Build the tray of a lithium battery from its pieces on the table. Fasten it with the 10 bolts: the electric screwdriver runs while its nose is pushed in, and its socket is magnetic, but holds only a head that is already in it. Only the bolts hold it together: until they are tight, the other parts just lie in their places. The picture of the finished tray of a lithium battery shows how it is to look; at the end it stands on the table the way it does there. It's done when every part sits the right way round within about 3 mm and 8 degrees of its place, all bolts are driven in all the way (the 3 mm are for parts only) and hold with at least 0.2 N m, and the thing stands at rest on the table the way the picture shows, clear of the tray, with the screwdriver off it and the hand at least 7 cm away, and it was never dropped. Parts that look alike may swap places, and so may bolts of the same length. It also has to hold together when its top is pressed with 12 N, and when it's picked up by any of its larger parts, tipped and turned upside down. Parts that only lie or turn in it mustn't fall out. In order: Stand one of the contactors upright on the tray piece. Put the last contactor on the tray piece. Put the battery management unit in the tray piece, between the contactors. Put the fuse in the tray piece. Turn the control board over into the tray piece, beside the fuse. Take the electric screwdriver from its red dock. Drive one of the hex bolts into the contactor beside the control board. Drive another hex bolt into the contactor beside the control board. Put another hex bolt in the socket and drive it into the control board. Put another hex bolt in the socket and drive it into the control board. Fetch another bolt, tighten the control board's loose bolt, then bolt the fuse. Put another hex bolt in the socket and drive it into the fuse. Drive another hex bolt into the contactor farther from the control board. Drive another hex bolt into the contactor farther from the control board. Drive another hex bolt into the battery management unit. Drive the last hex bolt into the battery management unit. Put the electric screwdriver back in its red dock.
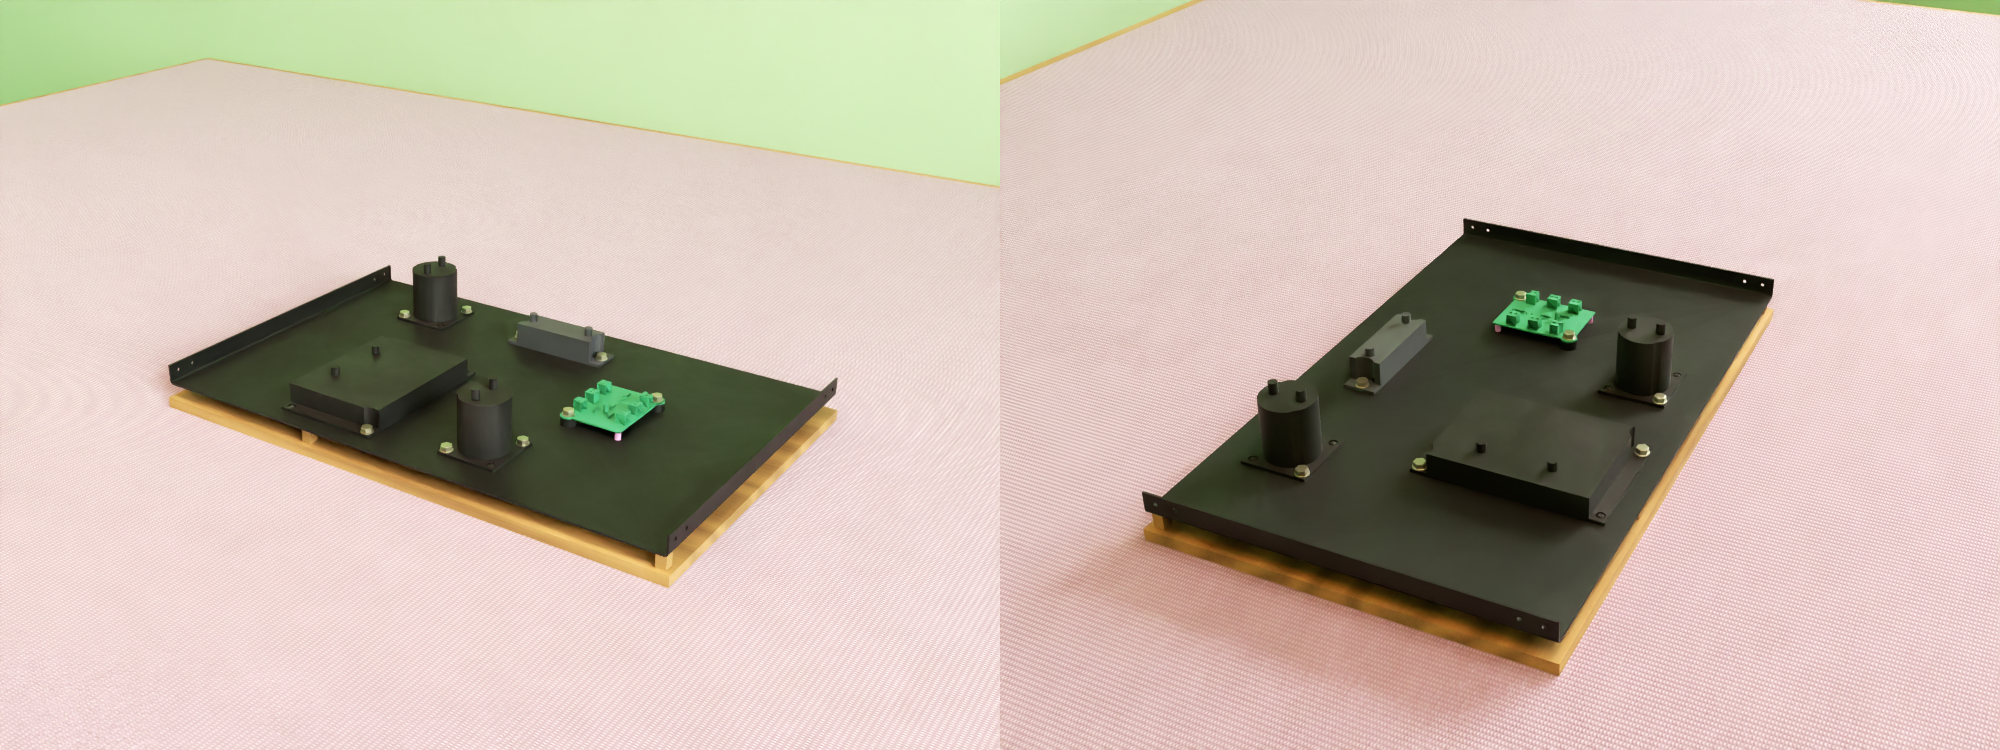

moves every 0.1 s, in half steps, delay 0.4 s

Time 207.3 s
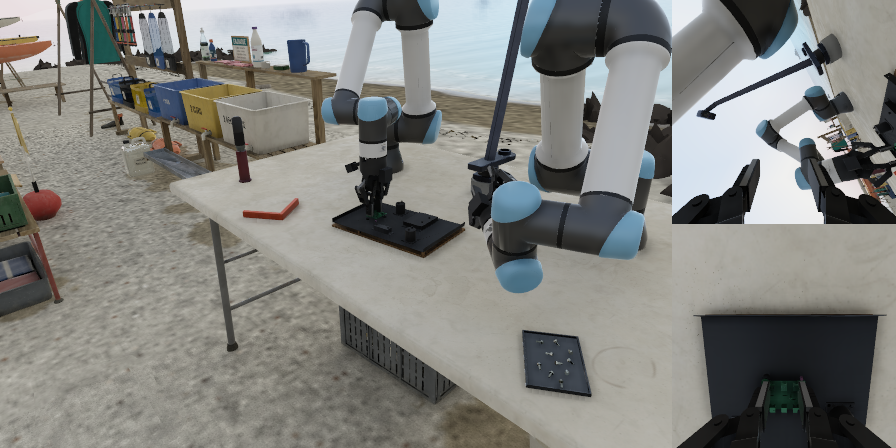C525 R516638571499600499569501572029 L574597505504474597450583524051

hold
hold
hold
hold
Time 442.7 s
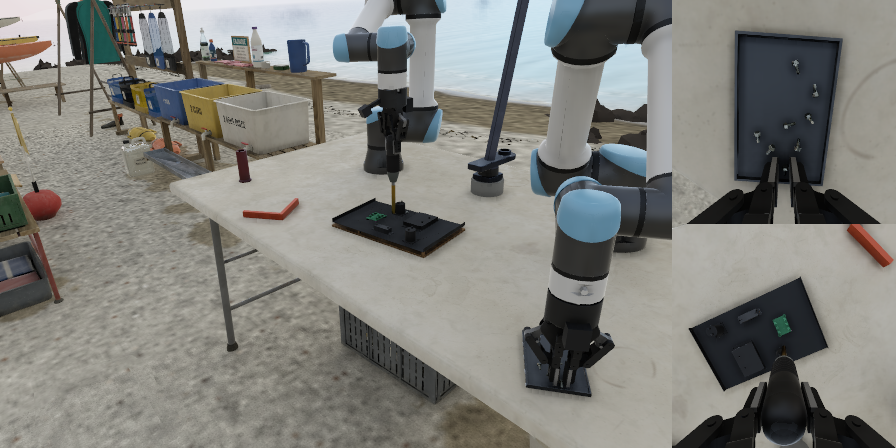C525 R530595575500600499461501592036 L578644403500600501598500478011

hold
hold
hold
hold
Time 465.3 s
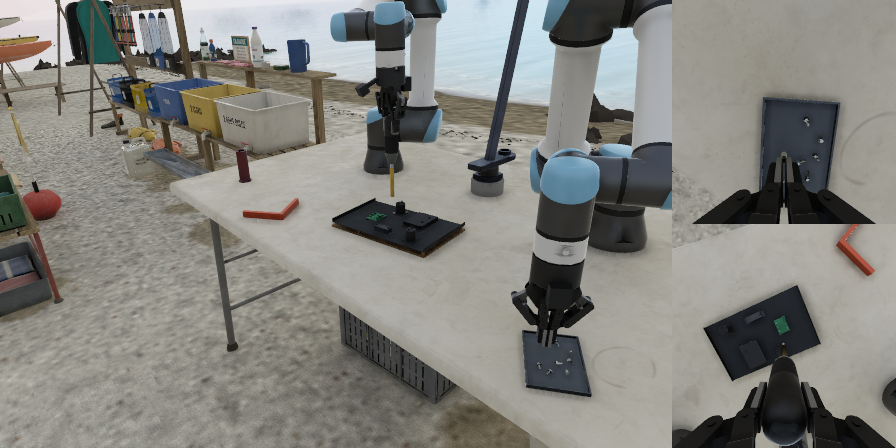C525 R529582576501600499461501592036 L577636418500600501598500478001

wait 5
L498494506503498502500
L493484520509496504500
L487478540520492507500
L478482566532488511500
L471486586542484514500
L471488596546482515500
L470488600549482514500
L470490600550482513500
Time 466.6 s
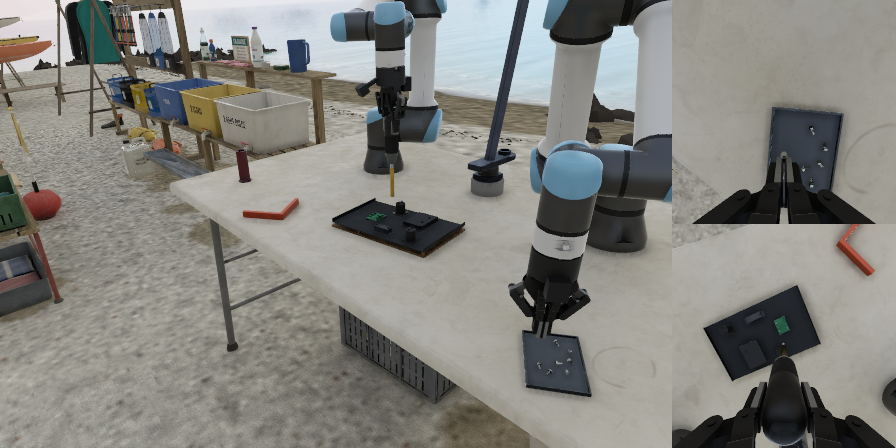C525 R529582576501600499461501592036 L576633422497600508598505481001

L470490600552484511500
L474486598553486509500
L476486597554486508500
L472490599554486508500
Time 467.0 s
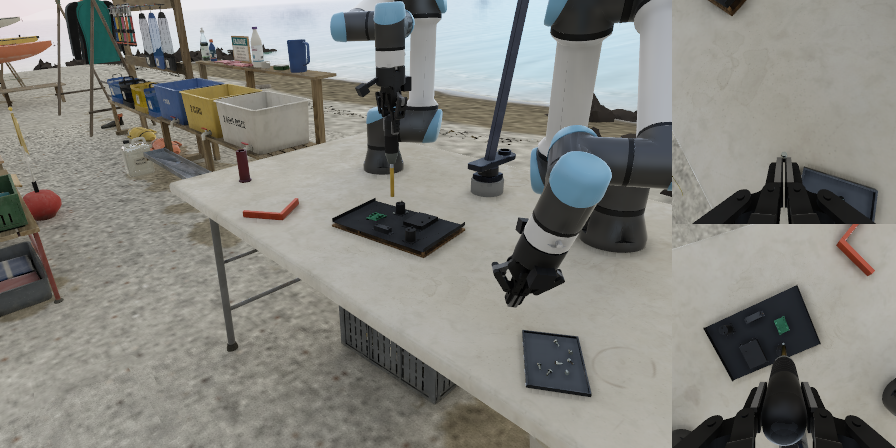C525 R529582576501600499461501592036 L570631442484591538598518498001

L469492599554488505500
L471490596554490505500
L476490592555490503500
L478494591555492503500
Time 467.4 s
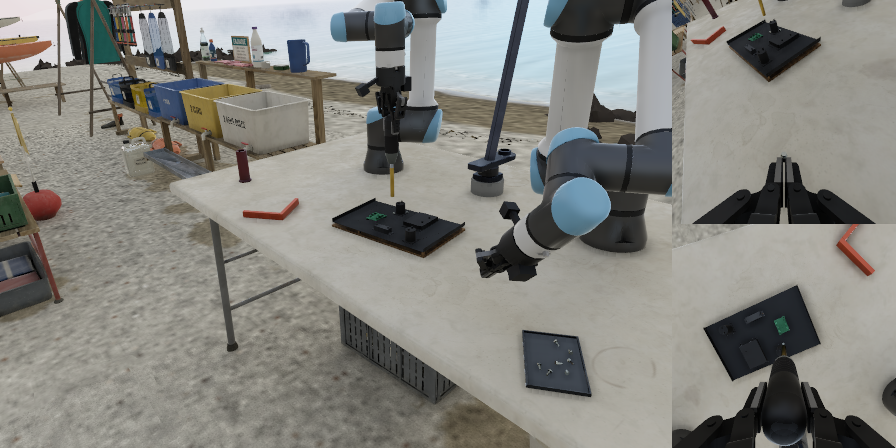C525 R529582576501600499461501592036 L564628464473570566596522517001

L476496589555494503500
L477494585550496503500
L479492572542496501500
L486494549530498500500
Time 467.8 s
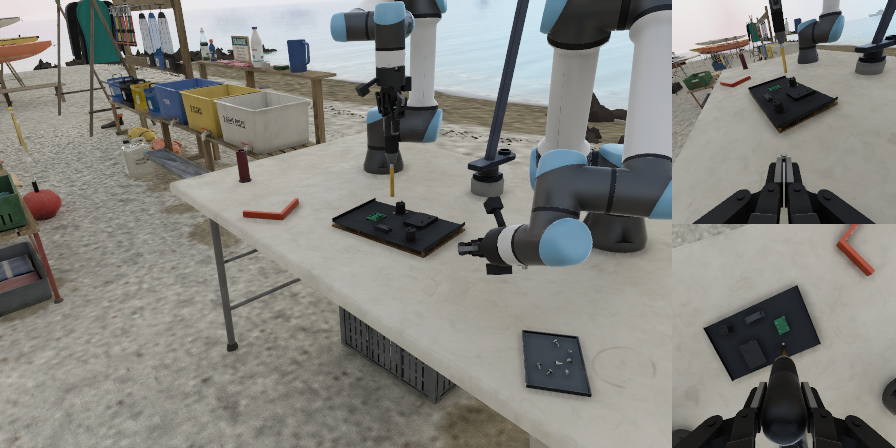C525 R529582576500600499461501592036 L558626485465539585594514532001

L491496526519500502508
L497498510
hold
L500500500
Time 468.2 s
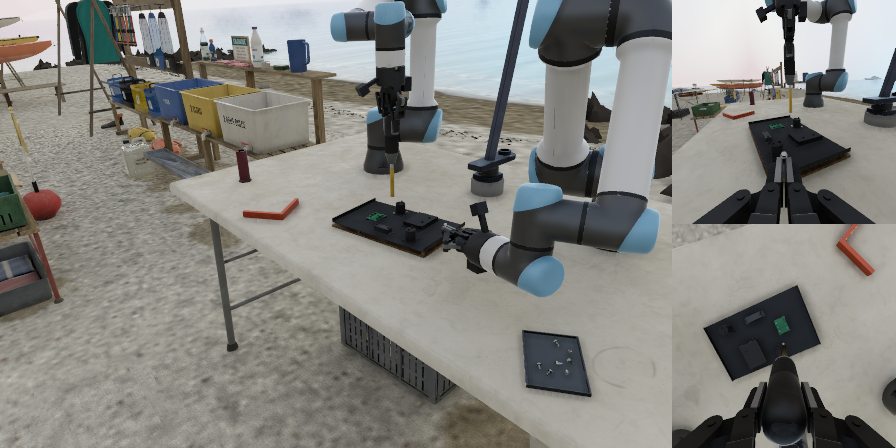C525 R529582576500600499461501592036 L552625504461505592592502539001

hold
hold
hold
hold
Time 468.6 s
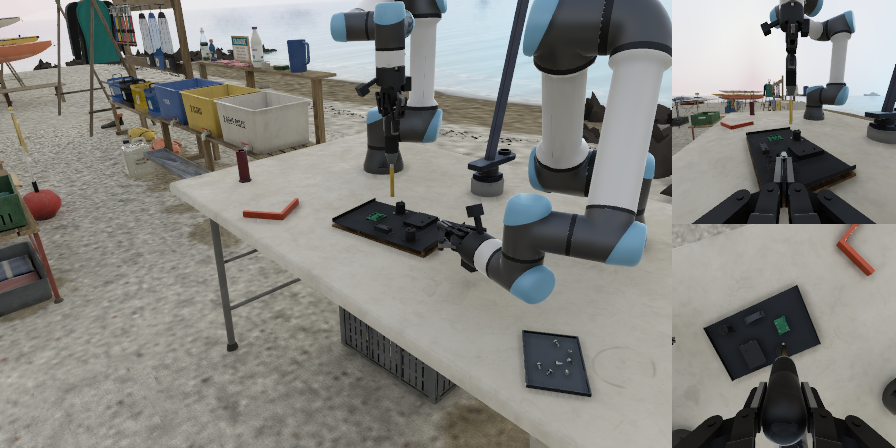C525 R529582576501600499461501592036 L552624507461499592592500539002

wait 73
R501498496
R507492473
R517484448
R523478425
R526474407
R527470403
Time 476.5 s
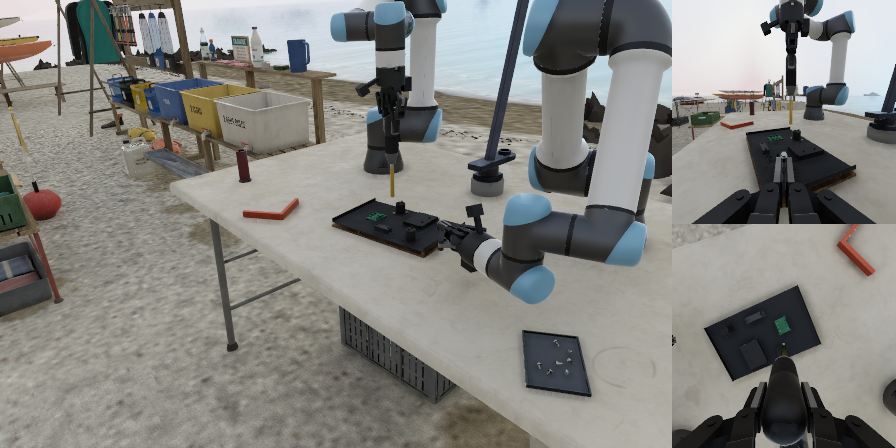C525 R530581573501600499461501592036 L552624507461499592592500539003

R529468407
R531470408
R532472407
R536472405
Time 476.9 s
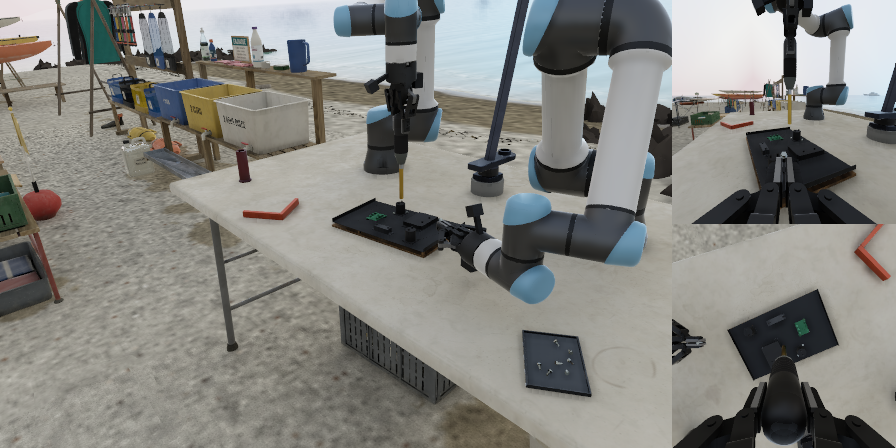C525 R535577557500600500461500592036 L552624507461499592592500539003

R537472403
R533474402
R526478407
R522486419
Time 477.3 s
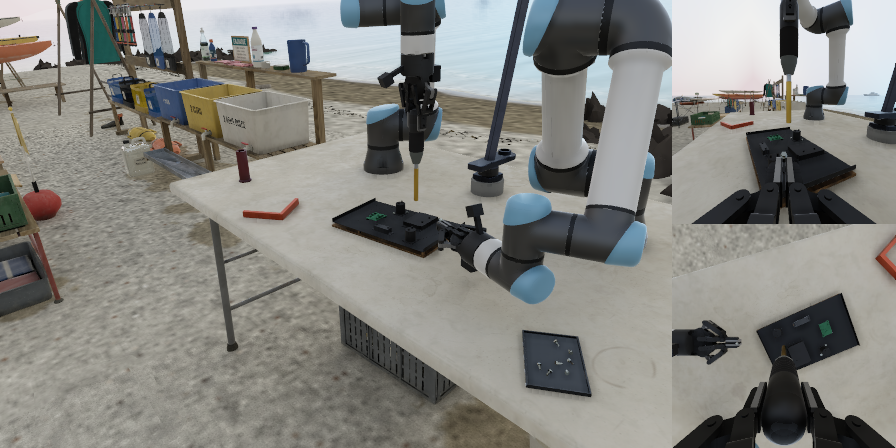C525 R542570537500600500461500592036 L552624507461499592592500539003

R519498437
R512512464
R503520482
R501514496
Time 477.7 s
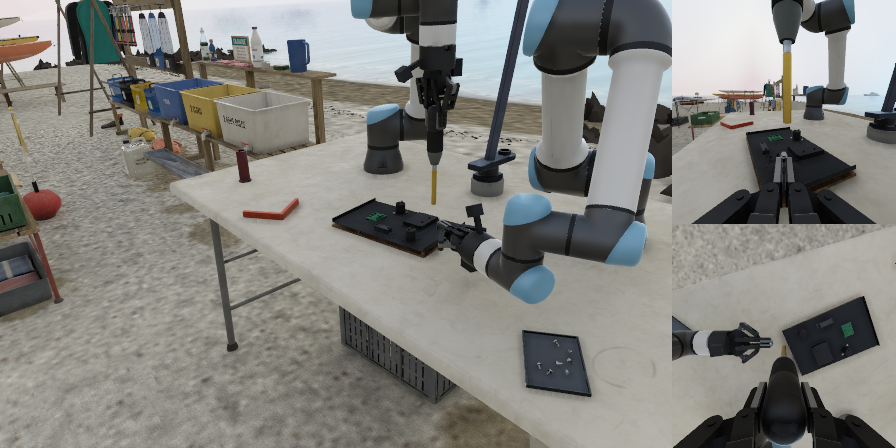C525 R549565516500600500461500592036 L552624507461499592592500539003

R500508500
hold
R500500500 L500498500
hold
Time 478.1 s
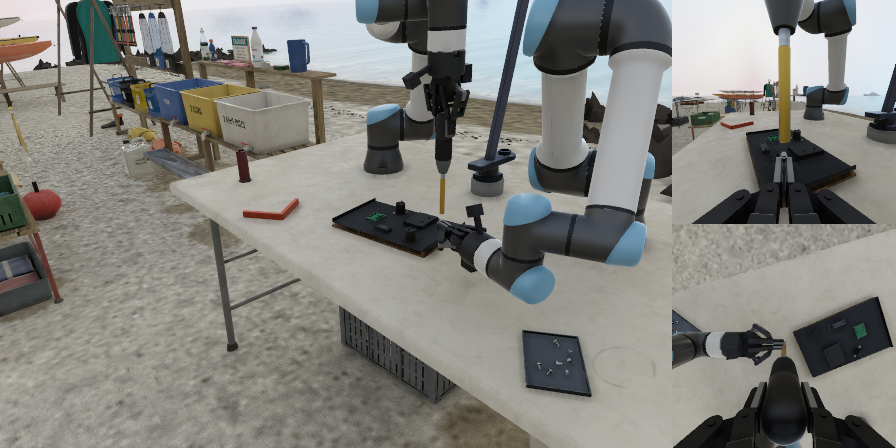C525 R551568509501600499461501592036 L552624507461499592592500539003

hold
hold
hold
hold
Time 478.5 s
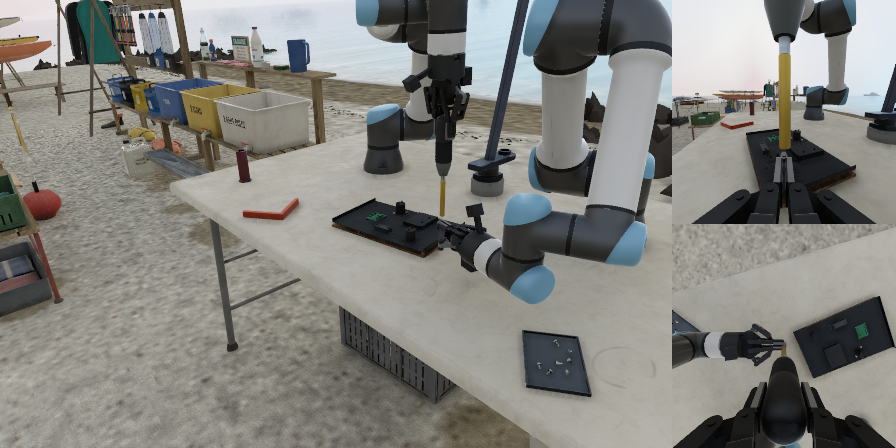C525 R551569509501600499461501592036 L552624507461499592592500539003

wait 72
R500500500
R497504500
R497506500
R500506500
R500506500
R500506500
hold
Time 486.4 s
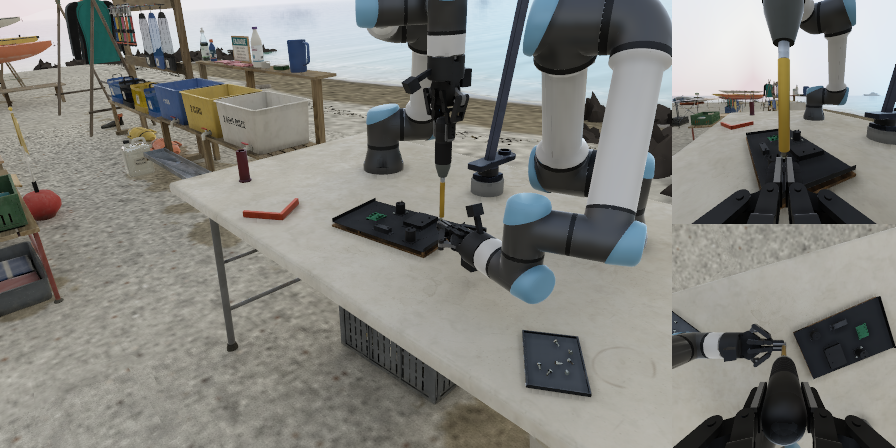C525 R551570509501600499461501592036 L552624507461499592592500539003

R500502500 L500502500
L500500500
R500502500
hold
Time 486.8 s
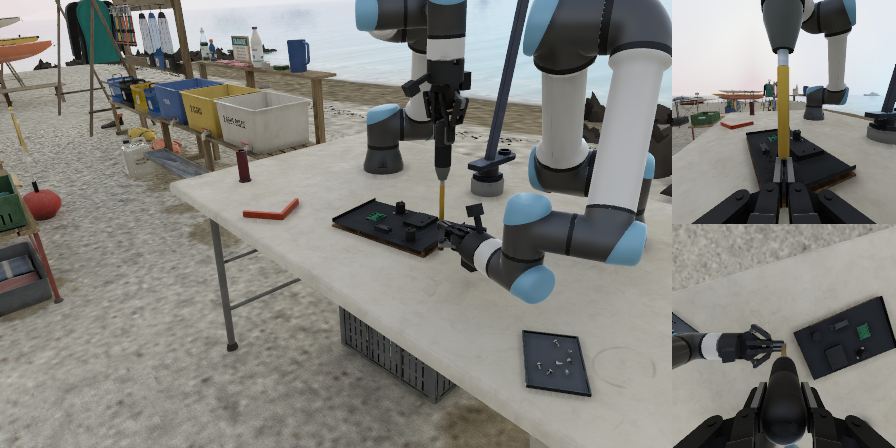C525 R551571509501600499461501592036 L552624507461499592592500539003

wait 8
R499498504
R498496506
hold
R499498502
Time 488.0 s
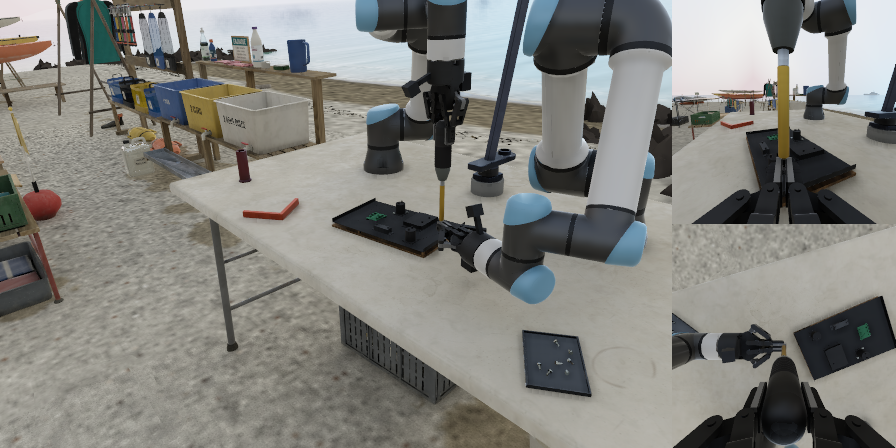C525 R551572509501600499461501592036 L552624507461500592592500539003

R499502502
R500506500
R500508500
R500510500
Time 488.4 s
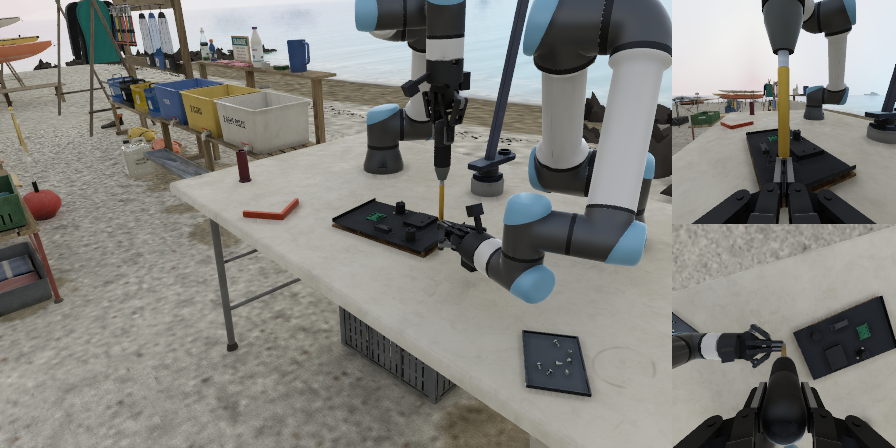C525 R550571509501600499461501592036 L552624507461499592592500539003

hold
hold
R500506500
hold
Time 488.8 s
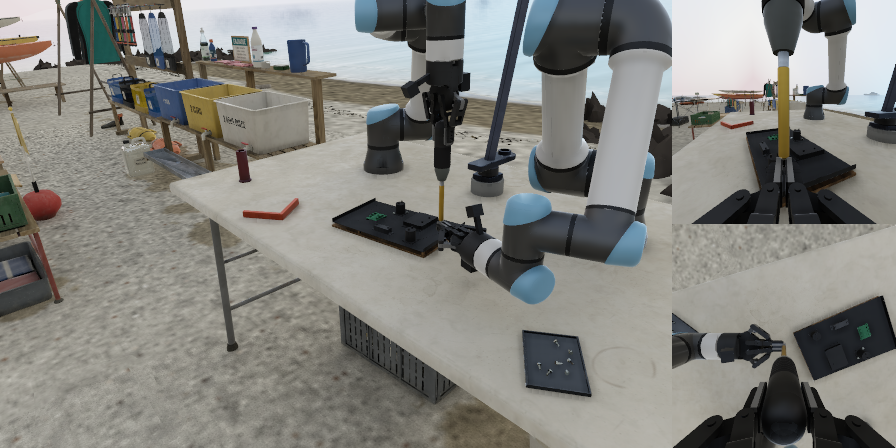C525 R550572509501600499461501592036 L552625507461500592592500539002

hold
hold
R499500502
R499498502
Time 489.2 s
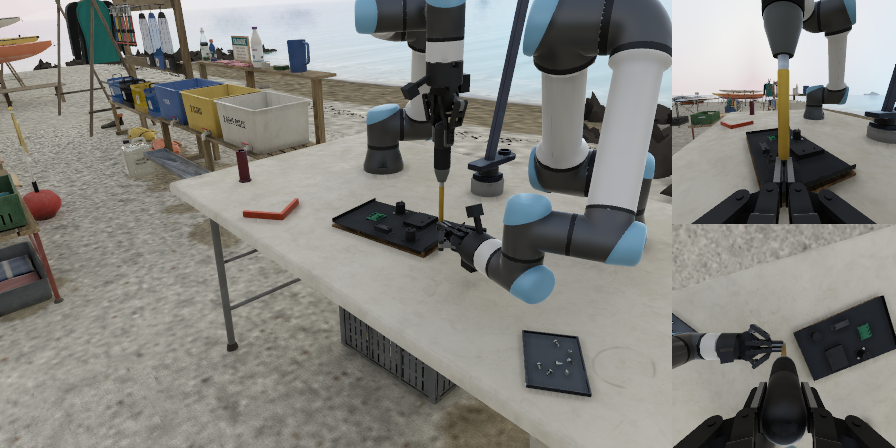C525 R550573509501600499461501592036 L552624507461500592592500539003

R500496500
R500496500
hold
hold
hold
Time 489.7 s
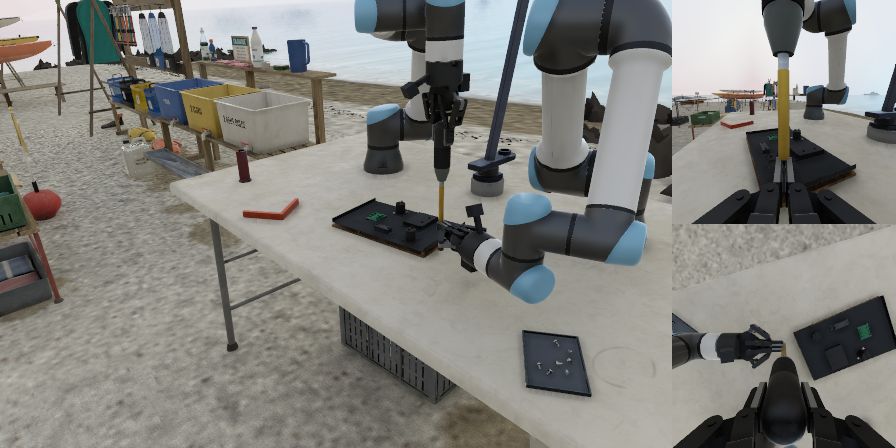C525 R550572509501600499461502592036 L552624507461500592592500539003

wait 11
R500498500502500501500
hold
hold
hold
hold
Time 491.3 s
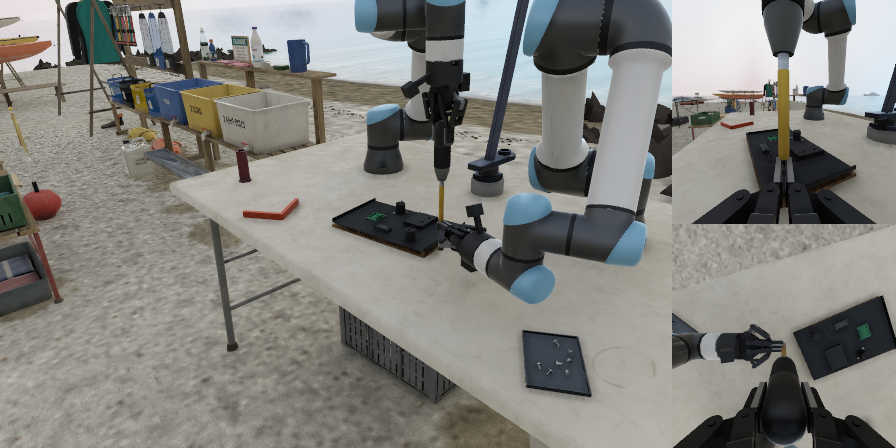C525 R550572509501600499461501592036 L552624507461499592592500539003

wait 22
L500500500500500500505
hold
hold
R500498500
hold
R500496500 L500500497
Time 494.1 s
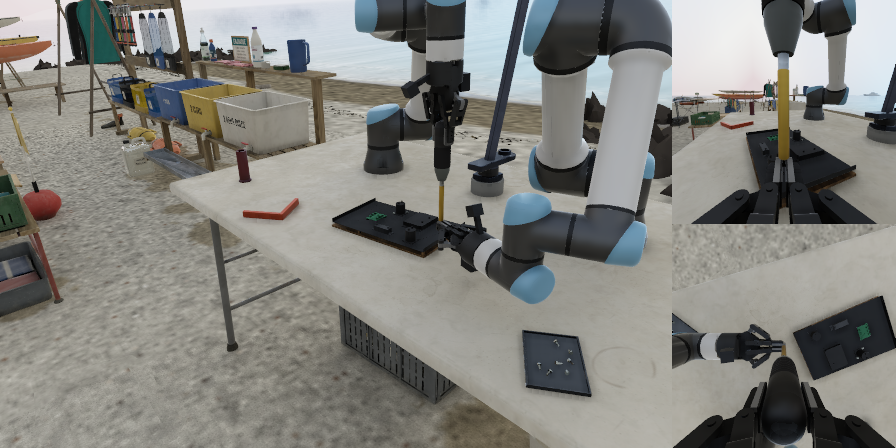C525 R550572509501600500461501592036 L552624507461499592592500539010

R502494501 L503498492
R502490501 L508498483
R500484503 L511498471494500501503
R493484512 L514502451482500504500
R483486527 L517502430470502507500
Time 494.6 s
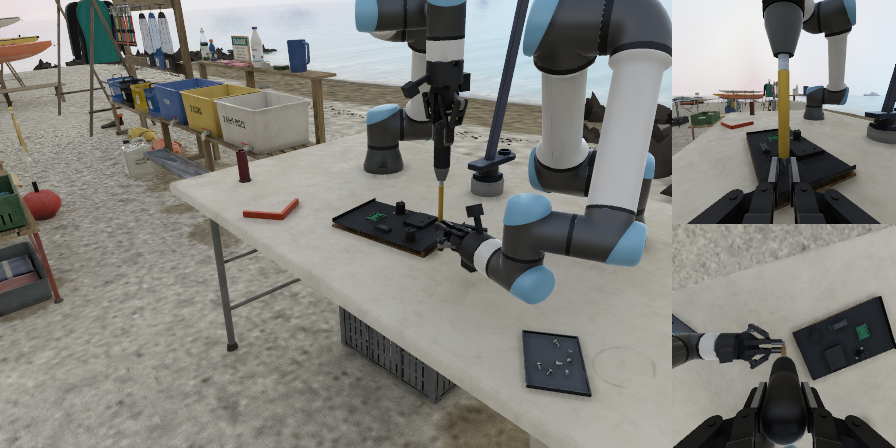C525 R550572509500600500461500592036 L552624506461499592592500539011

R467496548 L520506416457504511495
R453506567 L523508405448506513500
R446512579 L522510399443510513500
R444514583 L520510400442514511500
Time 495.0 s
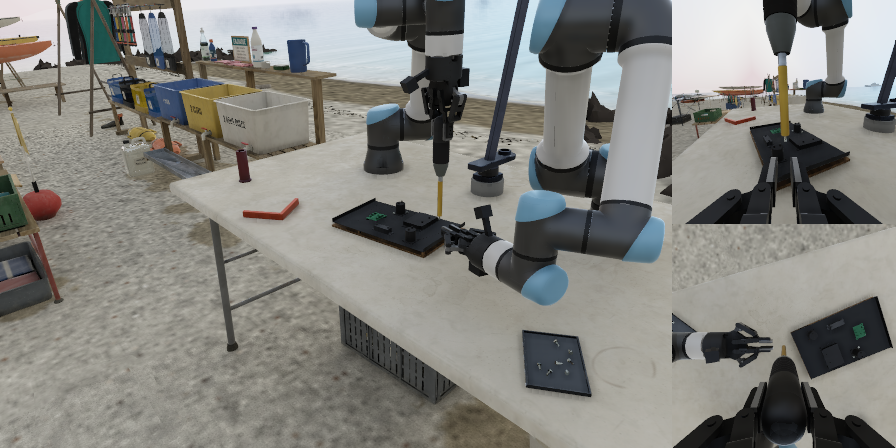C525 R549569511500600499461501592036 L554624497461507592592506538014

R445514581 L520508400443516510500
R445512581 L522506397441518509500
R446510582 L521508398442522507500
R444508583 L518512399444526505500
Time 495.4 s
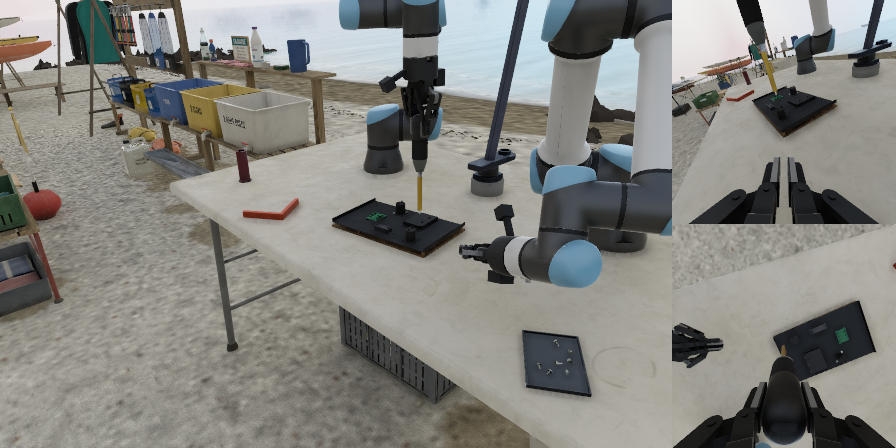C525 R539572526501600499461501592036 L559626476464537586592528527008

R443510580 L518512399443526503500
R442514579 L519508397444528501500
R444516575 L521506398446532499500
R451518566 L523504402446532495500
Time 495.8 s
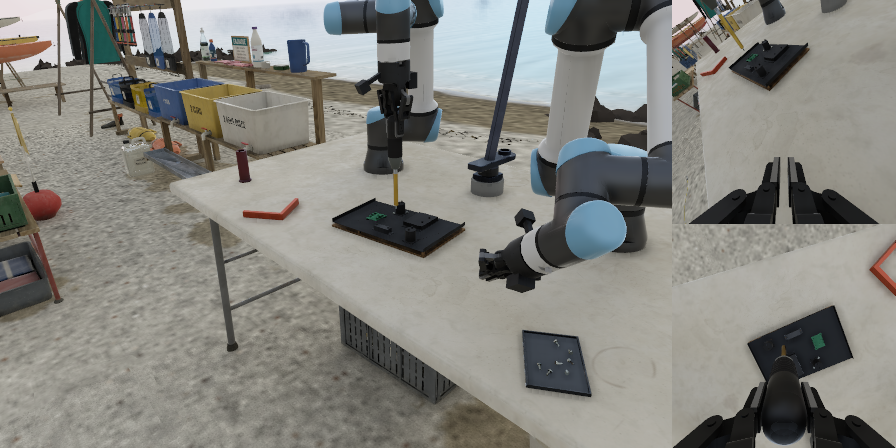C525 R525575547501600499461501592036 L565628451473571565592540494008

R466528549 L523504402449532492500
R481536528 L521508401450534490500
R493536512 L521514408454532488500
R498528503502500501500 L519518417460530487500
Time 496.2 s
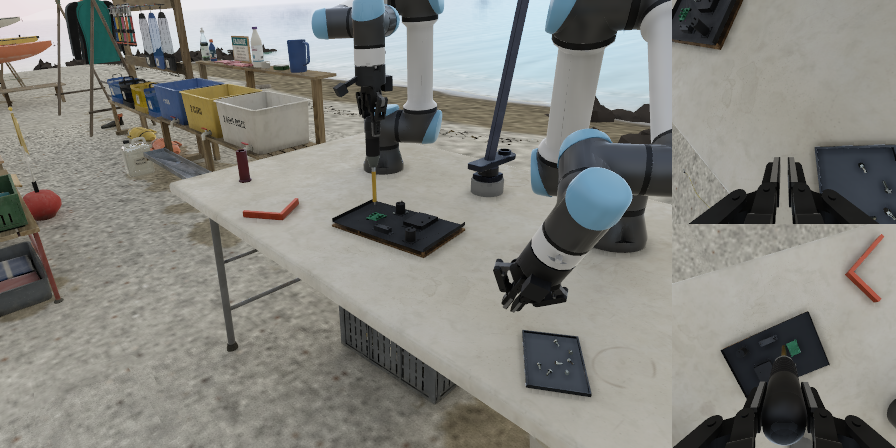C525 R514579562501600499461501592036 L569629432483590541587533463008

R501518498 L512522444472520491500
R501510498 L505524474484510495500
L502518491
hold
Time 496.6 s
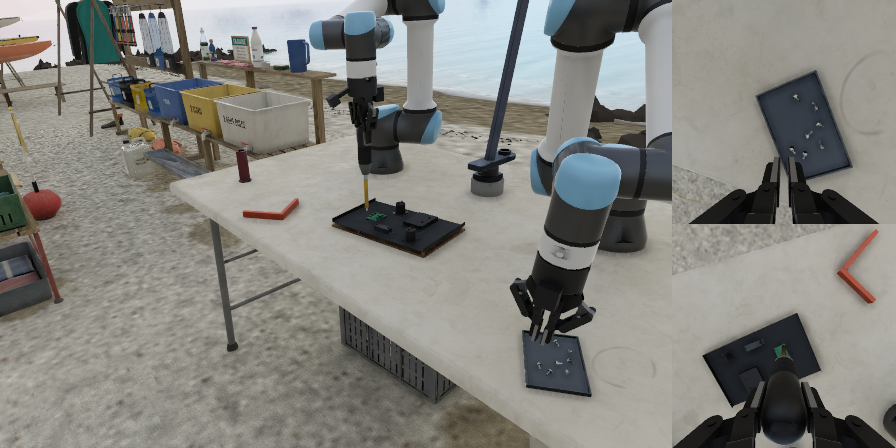C525 R510587567500600500461500592036 L574631411496599511576510436008

L499502502
R500498500
hold
hold
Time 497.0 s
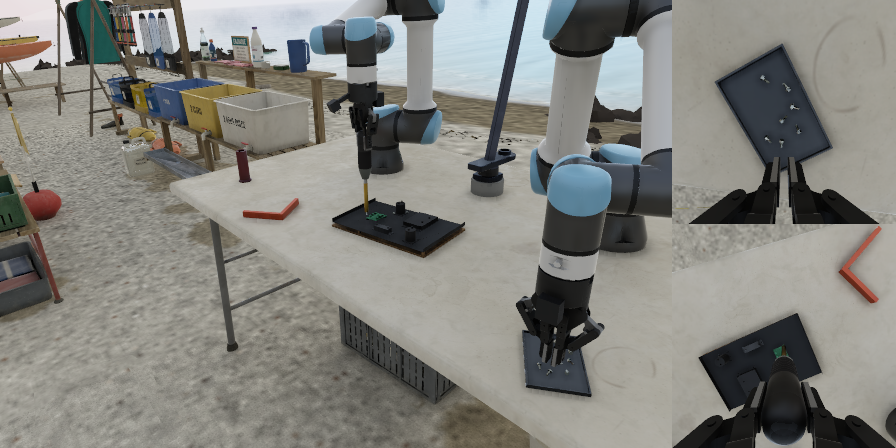C525 R510589567500600500461500592036 L575635405500600501572501430008

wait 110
R502500501
R503504502
R504504501
R503504500
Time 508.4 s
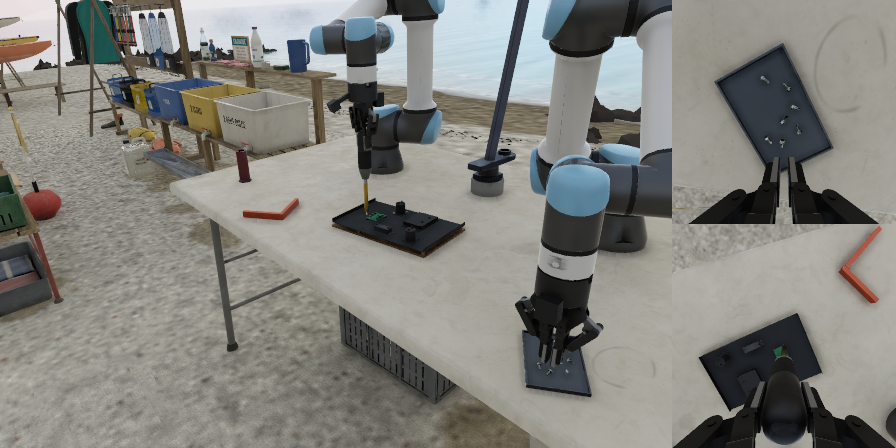C525 R510589567500600500461500592036 L575635406500600501572501430008

R502504501
R502504501
R500504500
R500504500
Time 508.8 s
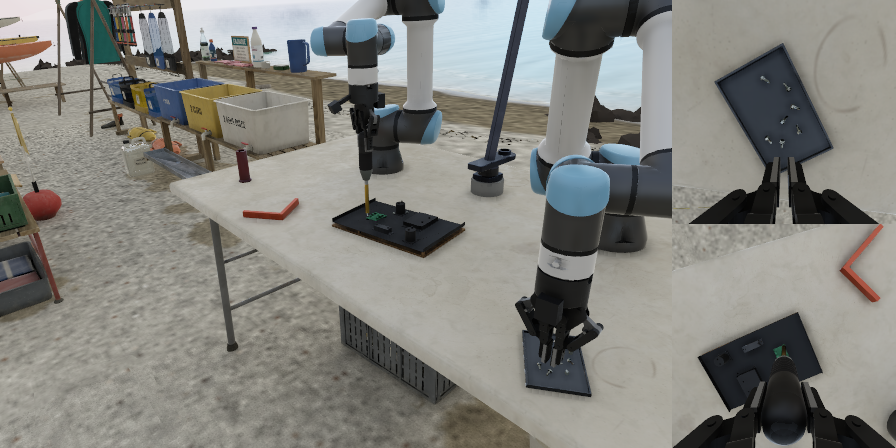C525 R511590567500600500461500592036 L575635406500600501572501430008

R500502500
R500500500
hold
hold
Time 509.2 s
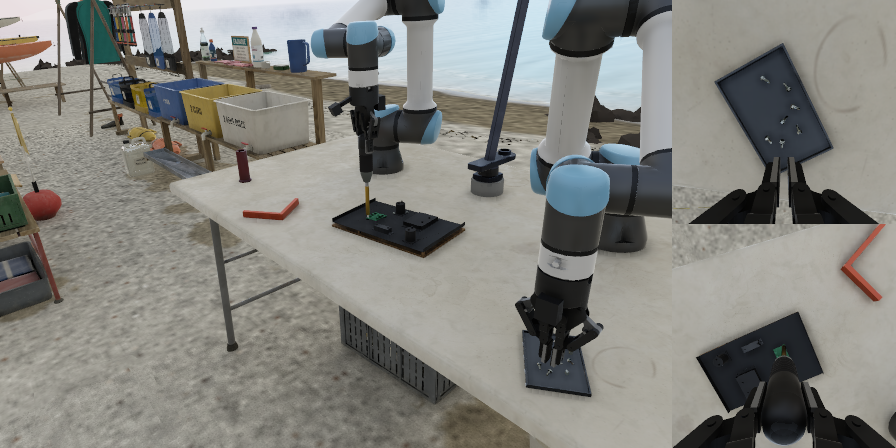C525 R511592567500600500461500592036 L575635406500600501572501430008

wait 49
R497498500
hold
R500500500
R500502500
